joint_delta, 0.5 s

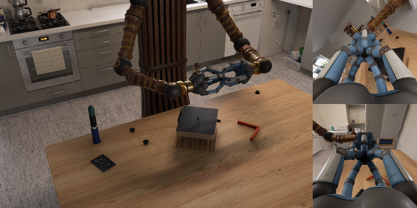R joints 52 43 -74 81 130 -70 49, 707 -63 1089, 0 100 0, 70 0 -71, 28, tips 0 -26 178, 24 0 180, 0 22 179, -23 0 180. L joints 41 36 -65 83 119 -66 10, 705 -40 1090, 0 -100 0, -100 0 0, 18, tips 0 18 179, 20 0 179, 0 -20 179, -18 0 179. Torso joints 435. Base. Camera 1919 -974 1832, -78 35 -51, 43 90 -4

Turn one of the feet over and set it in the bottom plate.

R500500500500500500500485t500506497i488501494m500491495r513501494 L500500500500500500500507t500504500i504500500m500496500r496500500
